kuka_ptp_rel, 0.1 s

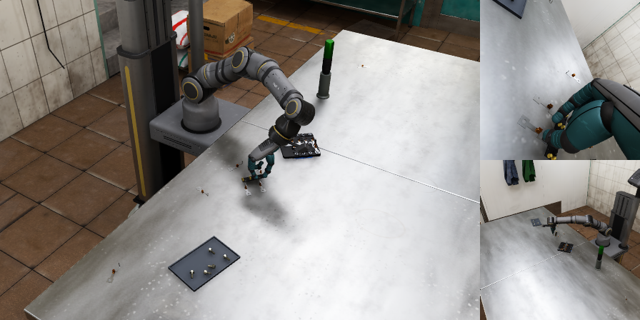R joints 2 49 -43 56 -5 91 100, 468 -284 38, 1 0 -100, -71 -70 -1, 5, tips 12 26 104, 13 52 105, 5 37 63. Torso joints 309. Base. Camera 994 -1270 949, -41 68 -61, 85 52 1

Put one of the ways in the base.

PTP_REL {A1 0.00, A2 0.14, A3 0.05, A4 0.19, A5 0.05, A6 -0.28, A7 0.12}
